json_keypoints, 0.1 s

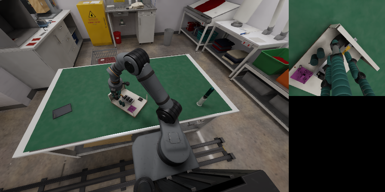R 566 276 104, 17 16 -97, 72 65 24, 42. Base. Camera 12 152 773, 58 -13 -80, -22 -98 0
{"arm": {"points": [545.3, 256.0, 220.7, 543.7, 255.4, 96.7, 588.4, 295.9, 111.5]}, "base": [0.0, 0.0, 0.000]}

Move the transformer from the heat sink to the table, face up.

{"arm": {"points": [548.1, 259.5, 205.2, 546.4, 259.0, 81.2, 591.4, 299.3, 96.0]}, "base": [0.0, 0.1, 0.000]}
